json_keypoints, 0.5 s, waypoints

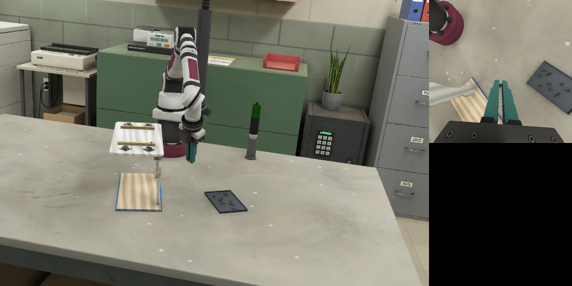R 328 166 109, -39 -6 -92, 43 87 -24, 6. Camera 1778 473 669, -94 -15 -32, -19 98 9
{"arm": {"points": [374.7, 172.7, 219.4, 322.5, 154.2, 112.1, 333.7, 176.9, 105.9]}}

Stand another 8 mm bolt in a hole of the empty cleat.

{"arm": {"points": [363.0, 58.9, 295.1, 276.1, 90.2, 217.9, 287.4, 106.6, 214.4]}}
